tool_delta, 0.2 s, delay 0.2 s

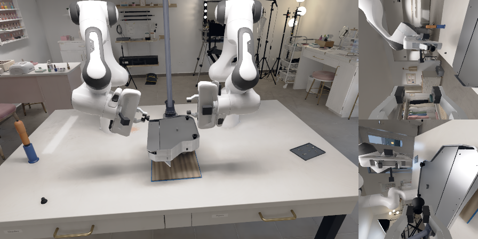R -159 422 821, 94 34 7, -33 93 -14, 13. L 36 374 814, -100 0 -7, 0 100 -1, 44. Camera 695, -1 47 88, 100 2 0

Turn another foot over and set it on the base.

R522443570528503509487 L500500500500500500500
